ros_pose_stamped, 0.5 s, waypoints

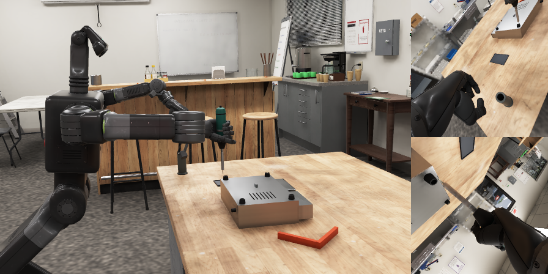R 573 -26 999, 86 -50 -9, 48 86 -19, 0, tips 36 65 102, 19 34 73, 6 32 73, -9 28 70, -21 27 69. L 420 434 964, 0 -1 -100, -87 49 0, 4, tips 17 -33 107, 18 -61 108, 6 -43 74, -10 -40 66, -21 -39 59. Base. Camera 179 -1571 1303, 17 97 -19, 98 -18 -4
right_pose: {position: {x: 0.5732, y: -0.0263, z: 0.9993}, orientation: {x: 0.123, y: 0.728, z: -0.237, w: 0.631}}
right_gripper: {position: 0.0000}
right_thumb: {thumb_x: 0.0364, thumb_y: 0.0652, thumb_z: 0.1019}
right_index: {index_x: 0.0193, index_y: 0.0340, index_z: 0.0733}
right_middle: {middle_x: 0.0059, middle_y: 0.0324, middle_z: 0.0730}
right_ring: {ring_x: -0.0087, ring_y: 0.0279, ring_z: 0.0698}
right_little: {little_x: -0.0206, little_y: 0.0274, little_z: 0.0687}
left_pose: {position: {x: 0.4198, y: 0.4339, z: 0.9641}, orientation: {x: 0.504, y: -0.864, z: 0.003, w: 0.002}}
left_gripper: {position: 0.0037}
left_thumb: {thumb_x: 0.0172, thumb_y: -0.0333, thumb_z: 0.1066}
left_index: {index_x: 0.0183, index_y: -0.0606, index_z: 0.1083}
left_middle: {middle_x: 0.0061, middle_y: -0.0434, middle_z: 0.0741}
left_ring: {ring_x: -0.0097, ring_y: -0.0401, ring_z: 0.0659}
left_little: {little_x: -0.0210, little_y: -0.0393, little_z: 0.0592}
base: {forward: 0.0000, left: 0.0000, turn_left: 0.000}

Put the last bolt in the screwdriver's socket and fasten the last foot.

right_pose: {position: {x: 0.5791, y: -0.0343, z: 0.9911}, orientation: {x: 0.124, y: 0.731, z: -0.236, w: 0.629}}
right_thumb: {thumb_x: 0.0331, thumb_y: 0.0713, thumb_z: 0.0985}
right_index: {index_x: 0.0215, index_y: 0.0450, index_z: 0.0533}
right_middle: {middle_x: 0.0063, middle_y: 0.0444, middle_z: 0.0560}
right_ring: {ring_x: -0.0105, ring_y: 0.0420, ring_z: 0.0504}
right_little: {little_x: -0.0222, little_y: 0.0405, little_z: 0.0478}
left_pose: {position: {x: 0.4196, y: 0.4338, z: 0.9643}, orientation: {x: 0.504, y: -0.864, z: 0.003, w: 0.002}}
left_thumb: {thumb_x: 0.0171, thumb_y: -0.0334, thumb_z: 0.1066}
left_index: {index_x: 0.0182, index_y: -0.0604, index_z: 0.1082}
left_middle: {middle_x: 0.0059, middle_y: -0.0440, middle_z: 0.0734}
left_ring: {ring_x: -0.0098, ring_y: -0.0401, ring_z: 0.0658}
left_little: {little_x: -0.0209, little_y: -0.0395, little_z: 0.0591}
base: {forward: -0.0001, left: 0.0002, turn_left: 0.000}
